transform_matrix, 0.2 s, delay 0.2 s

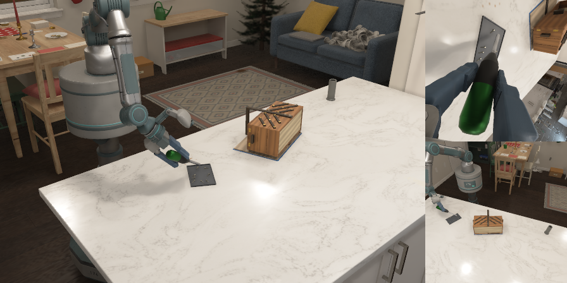R 537 -301 883, 54 40 -74, 66 36 67, 36. Base. Camera 1124 -1556 1674, -31 83 -47, 94 35 -1
matrix: -0.531 0.656 0.535 0.537 0.844 0.356 0.402 -0.301 0.073 0.665 -0.743 0.883; gripper: 0.036
base: 0.000 0.000 0.000

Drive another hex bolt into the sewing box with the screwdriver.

matrix: -0.143 0.814 0.563 0.500 0.929 -0.087 0.361 -0.314 0.342 0.574 -0.743 0.861; gripper: 0.000
